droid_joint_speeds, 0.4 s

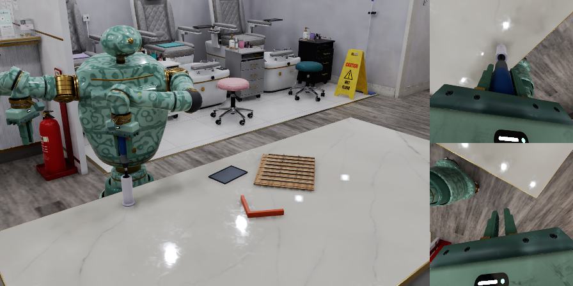R joints 134 66 -105 106 -118 125 -65, 463 -359 281, -1 0 -100, 87 -49 -1, 13. L joints 100 2 -77 80 131 -128 82, 502 -44 207, 1 -1 -100, -65 -76 0, 34. Torso joints 241. Base. Camera 1942 -131 816, -89 26 -38, 29 96 0

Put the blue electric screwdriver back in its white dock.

[0.00, 0.00, 0.00, 0.00, 0.00, 0.00, 0.00, 0.88, -0.21, 0.01, -0.04, 0.05, -0.27, 0.13, -0.08, 1.00, 0.000, 0.000, 0.000, 0.000]
